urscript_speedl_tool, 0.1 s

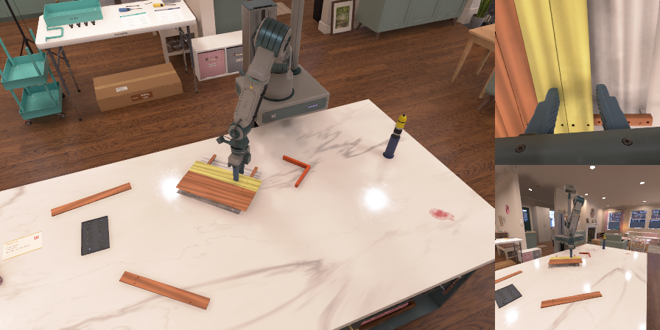R -48 997 950, -4 99 -10, 40 11 91, 41. Base. Camera 1047, -1 70 71, 100 1 0

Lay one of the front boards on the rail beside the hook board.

speedl(in_tool([0.000, -0.003, -0.015, 0.00, 0.00, 0.00]), a=5)
rq_move(147)
set_base([0.000, 0.000, 0.00])
